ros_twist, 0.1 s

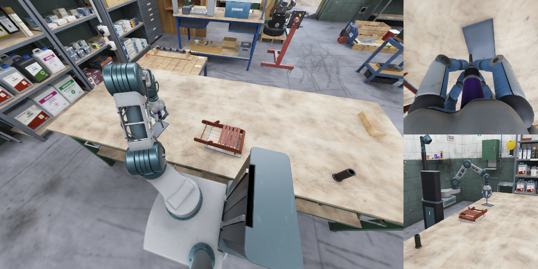R 383 -426 122, 2 0 -100, 31 -95 0, 20, tips 0 -19 155, 19 0 155, 0 20 155, -19 0 154. Base. Head -75 54. Camera -41 92 775, 15 -57 -81, -97 -26 0

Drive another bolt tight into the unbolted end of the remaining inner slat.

twist: {linear: {x: -0.006, y: -0.014, z: 0.000}, angular: {x: 0.00, y: 0.00, z: 0.00}}
gripper: {position: 0.005}
thumb: {thumb_x: 0.000, thumb_y: 0.000, thumb_z: 0.000}
index: {index_x: 0.000, index_y: 0.000, index_z: 0.000}
middle: {middle_x: 0.000, middle_y: 0.000, middle_z: 0.000}
ring: {ring_x: 0.000, ring_y: 0.000, ring_z: 0.000}
cmd_vel: {linear: {x: 0.000, y: 0.000}, angular: {z: 0.00}}
head: {pan: 0.00, tilt: 0.00}
